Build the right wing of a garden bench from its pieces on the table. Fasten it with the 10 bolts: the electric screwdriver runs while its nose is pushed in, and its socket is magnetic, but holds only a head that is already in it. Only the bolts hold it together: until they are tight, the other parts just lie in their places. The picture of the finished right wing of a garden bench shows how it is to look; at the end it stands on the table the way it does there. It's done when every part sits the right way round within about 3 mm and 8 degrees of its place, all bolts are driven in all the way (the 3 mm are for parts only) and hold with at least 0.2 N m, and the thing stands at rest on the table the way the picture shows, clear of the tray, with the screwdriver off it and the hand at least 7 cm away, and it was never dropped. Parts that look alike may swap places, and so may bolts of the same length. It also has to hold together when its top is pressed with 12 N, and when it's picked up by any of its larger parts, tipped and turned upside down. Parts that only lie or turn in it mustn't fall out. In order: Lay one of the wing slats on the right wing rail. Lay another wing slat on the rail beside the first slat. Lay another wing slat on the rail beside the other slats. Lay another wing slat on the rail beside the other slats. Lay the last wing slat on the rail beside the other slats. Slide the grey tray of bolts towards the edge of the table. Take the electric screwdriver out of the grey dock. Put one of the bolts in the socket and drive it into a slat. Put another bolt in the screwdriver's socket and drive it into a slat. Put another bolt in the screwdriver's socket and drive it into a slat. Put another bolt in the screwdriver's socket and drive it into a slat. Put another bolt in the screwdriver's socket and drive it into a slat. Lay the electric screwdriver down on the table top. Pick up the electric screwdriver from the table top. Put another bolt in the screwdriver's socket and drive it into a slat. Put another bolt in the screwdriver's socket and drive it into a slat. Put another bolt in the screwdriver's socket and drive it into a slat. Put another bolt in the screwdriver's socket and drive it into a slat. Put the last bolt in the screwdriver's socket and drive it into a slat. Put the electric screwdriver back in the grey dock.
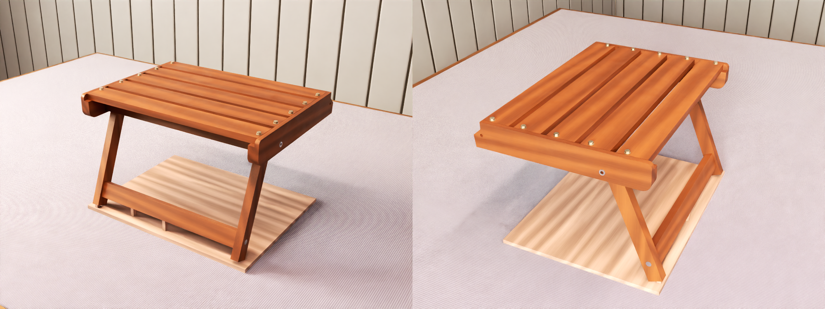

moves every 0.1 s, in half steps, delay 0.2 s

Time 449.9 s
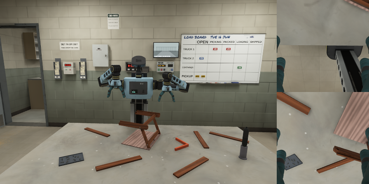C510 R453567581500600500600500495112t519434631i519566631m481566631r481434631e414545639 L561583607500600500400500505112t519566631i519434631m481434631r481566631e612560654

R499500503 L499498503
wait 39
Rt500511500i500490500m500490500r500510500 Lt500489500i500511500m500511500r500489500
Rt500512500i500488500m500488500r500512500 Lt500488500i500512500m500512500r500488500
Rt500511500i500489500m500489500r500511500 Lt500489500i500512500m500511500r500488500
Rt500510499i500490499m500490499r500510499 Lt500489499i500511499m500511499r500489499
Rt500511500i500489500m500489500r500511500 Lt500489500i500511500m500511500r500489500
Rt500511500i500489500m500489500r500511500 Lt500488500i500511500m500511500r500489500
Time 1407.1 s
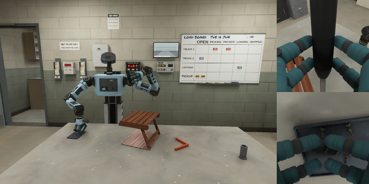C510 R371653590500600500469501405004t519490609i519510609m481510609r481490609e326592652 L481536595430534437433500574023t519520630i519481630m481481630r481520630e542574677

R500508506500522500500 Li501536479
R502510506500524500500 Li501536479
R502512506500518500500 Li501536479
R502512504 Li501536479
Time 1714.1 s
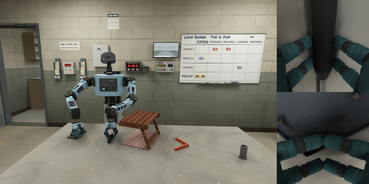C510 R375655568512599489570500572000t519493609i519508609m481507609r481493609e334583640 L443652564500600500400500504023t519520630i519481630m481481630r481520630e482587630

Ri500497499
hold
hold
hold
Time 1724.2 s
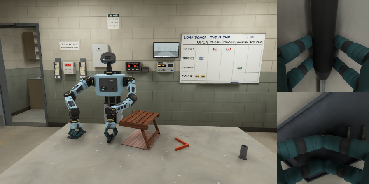C510 R366657576500600500568500573000t519495608i519505607m481506608r481494608e331583642 L443652565500600500400500504023t519520631i519481630m481481630r481520631e482587630

Rm500496498
Ri500497499
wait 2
R499502503
R499500503
R499498503
R499494503
R499490503
R501486502m500495497
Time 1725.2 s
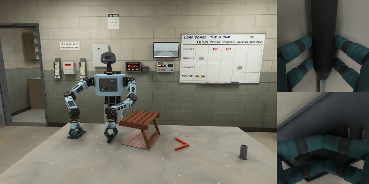C510 R366656576500600500568500573000t519495608i519505608m481506609r481494609e331582642 L443652564500600500400500504023t519520631i519481630m481481630r481520630e482587630

R502486504t500502498i500496497m500494496r500505496
Rt500503498r500506496 Lt500477491i500535480
Ri500495496m500493495r500507495
Rt500504497i500494496
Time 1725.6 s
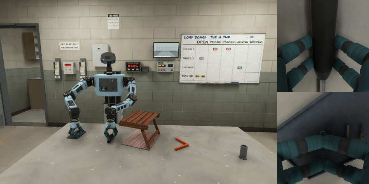C510 R366655577500600500568500573000t519495608i519505608m481506609r481494609e330582642 L443652564500600500400500504023t519520631i519481630m481481630r481520631e482587630

Rm500492494r500508494
Rm500492495
hold
Rr500507495
hold
Rt500503498i500496497m500494496r500506496
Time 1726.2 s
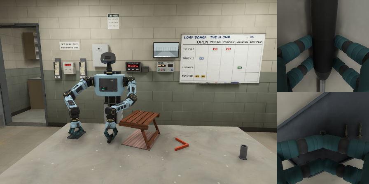C510 R366654577500600500568500573000t519496608i519505608m481505609r481495609e330582642 L443652564500600500400500504023t519520631i519481630m481481630r481520630e482587630

Rt500502499i500497498m500496497r500504497
hold
hold
Rr500505497
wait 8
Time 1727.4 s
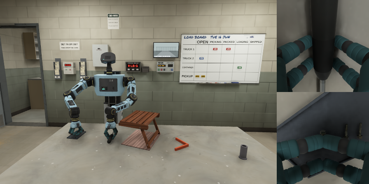C510 R366654577500600500568500573000t519496609i519505609m481506609r481494609e330582642 L443652564500600500400500504023t519520631i519481630m481481630r481520630e482587630

hold
hold
hold
hold
hold
hold
hold
hold
hold
Lt500477490
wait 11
R501494502 Lm500536478
R499488503
R499478503
R499468503500502500500
R502462504500508500500
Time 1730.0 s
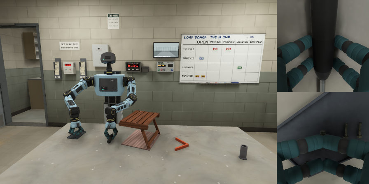C510 R366653577500600500568500573000t519496609i519505609m481506609r481494609e329581642 L443652564500600500400500504023t519520631i519481630m481481630r481520630e482587630

R500460504500514500500
R501468508500522500500
R502478510500532500500
R501488513500540500500e493496503
